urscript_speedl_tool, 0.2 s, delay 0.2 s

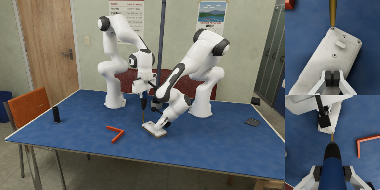R 21 439 1135, 0 100 0, -64 0 -77, 37. L 110 636 1093, -58 77 26, 41 0 91, 4. Camera 681, 1 36 93, 100 -2 0

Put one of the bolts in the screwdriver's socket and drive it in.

speedl(in_tool([-0.004, 0.004, 0.000, 0.00, 0.00, 0.00]), a=5) # right
rq_move(169) # right
speedl(in_tool([0.000, 0.000, 0.000, 0.00, 0.00, 0.00]), a=5) # left
rq_move(233) # left
